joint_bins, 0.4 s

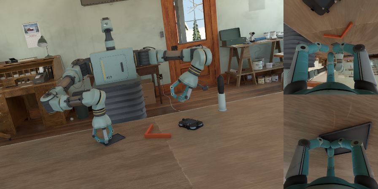R joints 68 27 -78 97 -148 116 136, 494 -108 761, 0 -1 -100, 29 96 -1, 2, tips 0 -10 131, 7 5 130, -8 5 130. L joints 85 56 -82 81 -92 105 7, 503 284 916, -15 -57 -81, 94 17 -30, 13, tips 0 14 132, 13 -7 133, -12 -7 132. Torso joints 287. Base. Camera 1581 8 1247, -97 9 -24, 13 98 -15

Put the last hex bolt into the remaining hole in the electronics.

130 128 128 129 129 130 128 0 128 130 128 127 127 128 129 127 127 128 128 128 128 128 128 128 23 128 128 128 128 128 128 128 128 128 128 128 128 128
